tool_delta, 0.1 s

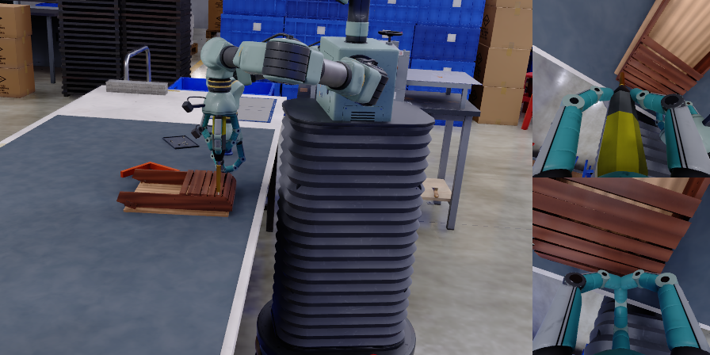R -92 577 1686, 0 99 -10, 26 10 96, 0, tips 0 -6 132, 5 3 132, -6 3 131. L -101 459 1544, 2 100 -2, -87 3 50, 27, tips 0 22 146, 19 -10 146, -19 -10 146. Base. Camera 652, 2 33 94, 100 -5 0

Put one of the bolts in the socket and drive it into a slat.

R500500500t500507496i490495493m511494492 L500500500500500500485t500471483i470522476m529521478 B500500500
